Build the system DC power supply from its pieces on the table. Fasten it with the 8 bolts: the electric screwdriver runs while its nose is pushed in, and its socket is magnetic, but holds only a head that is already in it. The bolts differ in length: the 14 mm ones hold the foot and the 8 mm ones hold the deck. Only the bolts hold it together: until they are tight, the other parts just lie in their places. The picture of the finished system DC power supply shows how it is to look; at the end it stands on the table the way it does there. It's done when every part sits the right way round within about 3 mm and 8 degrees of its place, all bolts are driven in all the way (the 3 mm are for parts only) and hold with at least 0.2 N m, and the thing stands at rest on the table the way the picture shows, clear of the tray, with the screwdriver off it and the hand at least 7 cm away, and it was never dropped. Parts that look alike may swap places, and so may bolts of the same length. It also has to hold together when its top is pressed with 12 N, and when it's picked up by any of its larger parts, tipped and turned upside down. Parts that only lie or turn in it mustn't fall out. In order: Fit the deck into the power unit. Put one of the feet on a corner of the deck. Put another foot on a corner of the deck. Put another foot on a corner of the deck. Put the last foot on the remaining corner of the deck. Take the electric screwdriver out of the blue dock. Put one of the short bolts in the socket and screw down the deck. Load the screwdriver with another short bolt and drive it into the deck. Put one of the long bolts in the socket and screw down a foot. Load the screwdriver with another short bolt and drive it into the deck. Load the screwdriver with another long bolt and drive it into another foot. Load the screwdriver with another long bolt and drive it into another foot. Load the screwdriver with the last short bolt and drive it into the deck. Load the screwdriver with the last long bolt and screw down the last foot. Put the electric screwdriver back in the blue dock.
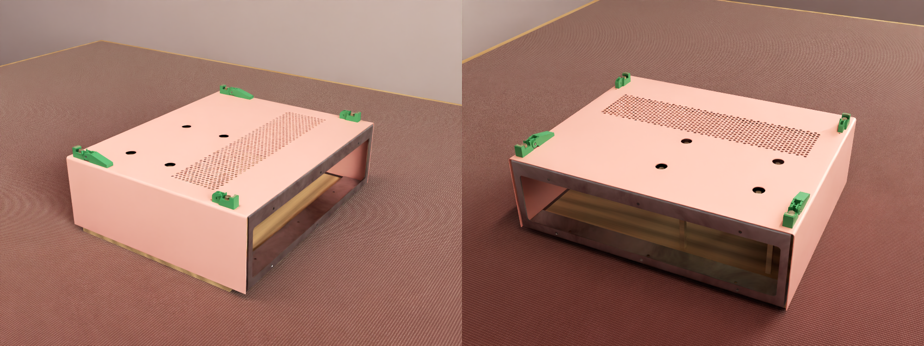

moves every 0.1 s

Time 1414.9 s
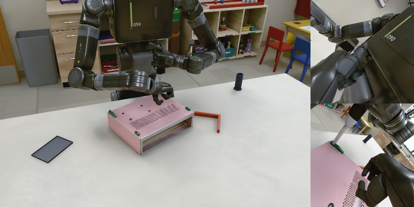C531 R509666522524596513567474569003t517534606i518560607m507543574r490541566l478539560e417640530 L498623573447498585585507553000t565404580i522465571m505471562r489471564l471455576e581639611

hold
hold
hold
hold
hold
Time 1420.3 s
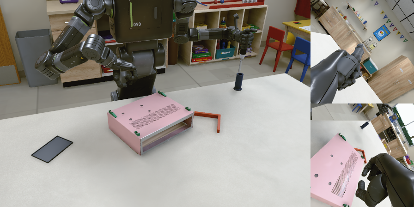C531 R471633497518597487578493562003t517534606i518560607m507543574r490541566l478539560e388621522 L615618604453493412412505547000t554400578i522466567m505471561r489471563l471455576e539630663

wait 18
L500499498
L501500497501500499500
L502502497501500498500
L502504497
L501505497501500499500
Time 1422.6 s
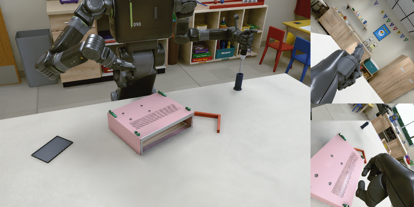C531 R471633497519597487578493562003t517534606i518560607m507543574r490541566l478539560e388621522 L616620603453495412412507547000t554400578i522466567m505471561r489471563l471455576e540630663

L501505498
L500505499
L500504499
L500505498
L500505498
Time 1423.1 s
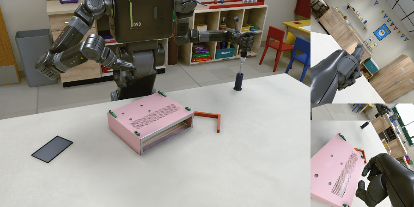C531 R471633497519597487578493562003t517534606i518560607m507543574r490541566l478539560e388621522 L616623603453495412412507547000t554400578i522466567m505471561r489471563l471455576e540631662

L500505498
L500505498
L500505499
L499505499
L499504499
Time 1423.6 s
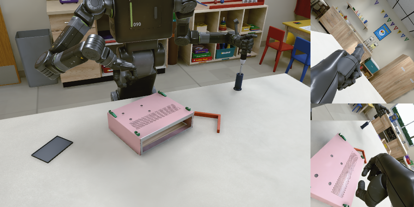C531 R471633497518597487578493562003t517534606i518560607m507543574r490541566l478539560e388621522 L616626603453495412412506547000t554400578i522466567m505471561r489471563l471455576e540632661

L500504499
L500504499
L500504498
L500504499
L500505499
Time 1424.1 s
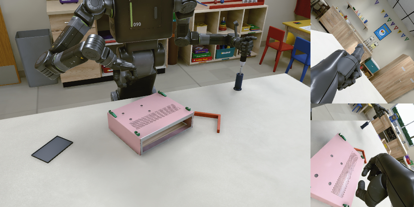C531 R471633497518597487578493562003t517534606i518560607m507543574r490541566l478539560e388621522 L616629603453495412412506547000t554400578i522466567m505471561r489471563l471455576e541633660

L500505499
L499505499
L499505499
L499505499
L500504499
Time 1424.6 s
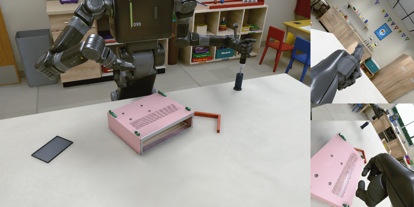C531 R471633497519597487578493562003t517534606i518560607m507543574r490541566l478539560e388621522 L616632603453495412412506547000t554400578i522466567m505471561r489471563l471455576e541634659

L500504499
L500505499
L500505498
L500504498
L500504499
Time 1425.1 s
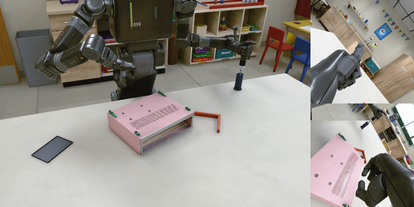C531 R471633497518597487578493562003t517534606i518560607m507543574r490541566l478539560e388621522 L616635603453495412412506547000t554400578i522466567m505471561r489471563l471455576e541635658

L500505499
L500505499
L500505499
L500504499
L500504499e501499502
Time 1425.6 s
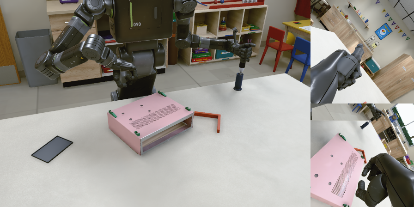C531 R471633497519597487578493562003t517534606i518560607m507543574r490541566l478539560e388621522 L617638603453495412412506547000t554400578i522466567m505471561r489471563l471455576e541635657

L499504498
L499504499
L499504499
L499504499
L499504499
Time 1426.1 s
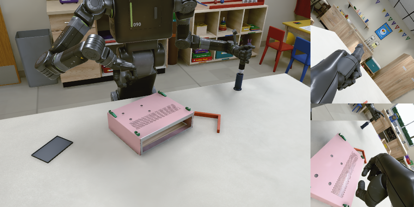C531 R471633497519597487578493562003t517534606i518560607m507543574r490541566l478539560e388621522 L616641603453495412412506547000t554400578i522466567m505471561r489471563l471455576e542636657

L500504499
L500505499
L500505499
L500505498
L500504498
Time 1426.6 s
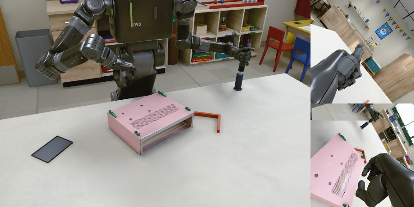C531 R471633497519597487578493562003t517534606i518560607m507543574r490541566l478539560e388621522 L616644603453495412412506547000t554400578i522466567m505471561r489471563l471455576e542636655

L500505498
L500505499501500499500
L500498499
hold
hold
